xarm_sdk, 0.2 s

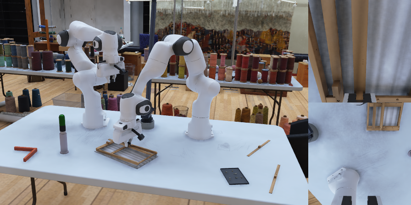R 229 -167 368, 0 0 -100, 91 -42 0, 20. L 415 -9 59, 0 0 -100, 91 -42 0, 7. Camera 1976 465 808, -93 -20 -30, -21 98 2
right.set_servo_cartesian([229.4, -167.3, 367.9, -179.8, 0.3, 65.3])
right.set_gripper_position(208)
left.set_servo_cartesian([415.3, -9.0, 58.7, -179.9, 0.3, 65.4])
left.set_gripper_position(70)

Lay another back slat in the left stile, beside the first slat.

right.set_servo_cartesian([229.4, -167.4, 367.9, -179.8, 0.3, 65.3])
left.set_servo_cartesian([415.7, -9.7, 50.1, -179.9, 0.2, 64.8])
left.set_gripper_position(0)
